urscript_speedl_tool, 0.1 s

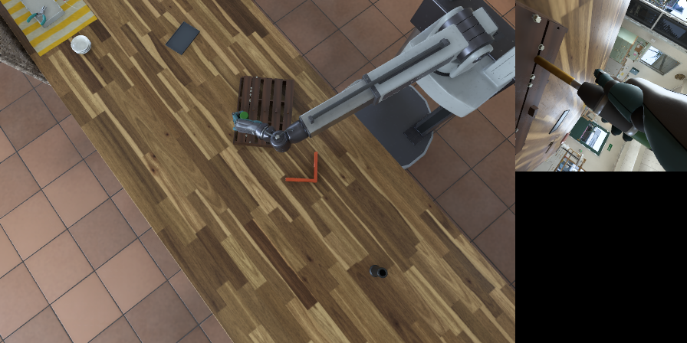R -87 1272 516, -24 26 94, -95 12 -28, 0, tips 64 97 78, 21 44 88, 5 35 82, -11 34 77, -28 42 74. Base. Camera 1434, -2 98 21, 100 2 0

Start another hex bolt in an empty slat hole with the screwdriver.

speedl(in_tool([-0.021, -0.005, -0.007, 0.00, 0.00, 0.00]), a=5)
rq_move(255)
set_thumb([0.000, 0.000, 0.000])
set_index([0.000, 0.000, 0.000])
set_middle([0.000, 0.000, 0.000])
set_ring([0.000, 0.000, 0.000])
set_little([0.000, 0.000, 0.000])
set_base([0.000, 0.000, 0.00])
